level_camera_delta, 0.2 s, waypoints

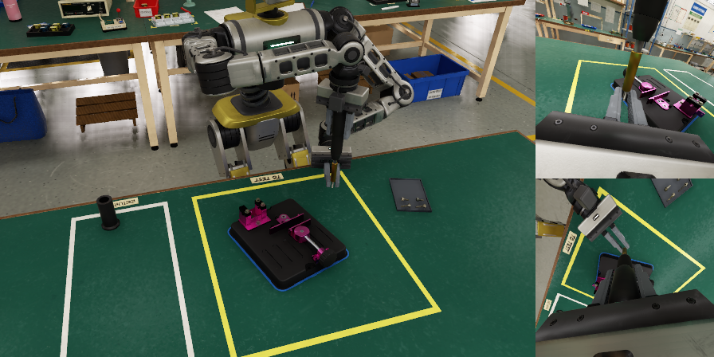R 172 583 976, -1 100 0, 88 1 -47, 34. L 173 745 985, -5 15 -99, -100 1 5, 12. Base. Camera 841, 0 60 80, 100 0 0

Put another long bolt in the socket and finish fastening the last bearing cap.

R495489499499500499490 L504500511504500503499 B500500500
